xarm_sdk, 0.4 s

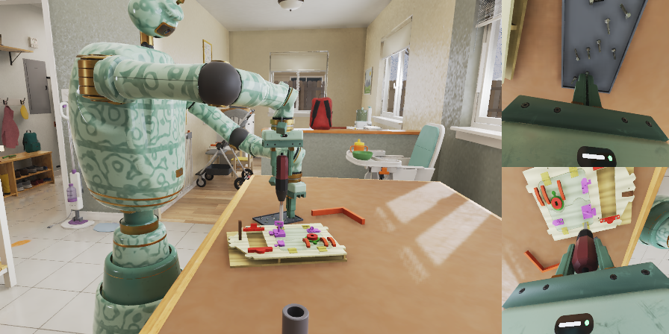R 486 -56 204, 1 -1 -100, -96 -26 -1, 34. L 511 111 15, 0 0 -100, -56 83 0, 2. Base. Camera 536 -992 410, -15 97 -20, 99 15 0
right.set_servo_cartesian([485.6, -55.8, 203.9, -179.4, -0.6, -74.7])
right.set_gripper_position(264)
left.set_servo_cartesian([510.6, 110.7, 15.0, 179.8, 0.0, -145.9])
left.set_gripper_position(13)
base.move(0.0, 0.0, 0.0)

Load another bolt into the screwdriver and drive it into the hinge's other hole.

right.set_servo_cartesian([485.8, -55.8, 203.2, -179.3, -0.6, -74.7])
right.set_gripper_position(188)
left.set_servo_cartesian([510.8, 110.8, 25.9, 179.7, 0.0, -145.9])
left.set_gripper_position(0)
